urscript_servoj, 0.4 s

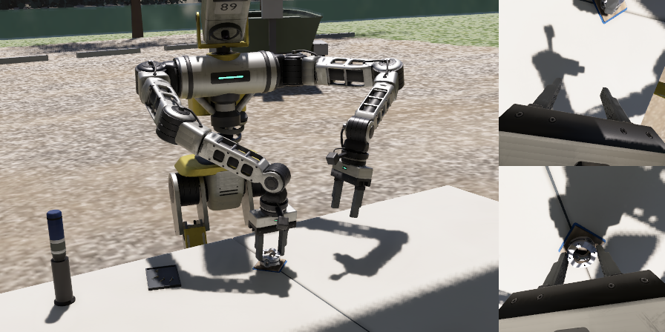R joints 76 1 -108 53 -84 74 44, 476 -14 796, -16 -3 -99, 15 -99 1, 52. L joints 91 46 -111 94 -84 60 -35, 471 194 885, 4 -20 -98, -99 -17 0, 72. Torso joints 442. Base. Camera 1839 -477 1435, -92 28 -27, 30 95 -3
servoj([1.3246, 0.0240, -1.8936, 0.9285, -1.4626, 1.2837, 0.7594]) # right
rq_move(134) # right
servoj([1.5805, 0.8058, -1.9358, 1.6466, -1.4647, 1.0389, -0.6087]) # left
rq_move(88) # left
set_torso([0.442])
set_base([0.000, 0.000, 0.0000])

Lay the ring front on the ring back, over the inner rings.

servoj([1.3205, 0.0140, -1.8922, 0.9026, -1.4612, 1.2863, 0.7446]) # right
rq_move(163) # right
servoj([1.5801, 0.8057, -1.9356, 1.6457, -1.4641, 1.0390, -0.6095]) # left
set_base([0.000, 0.000, -0.0002])
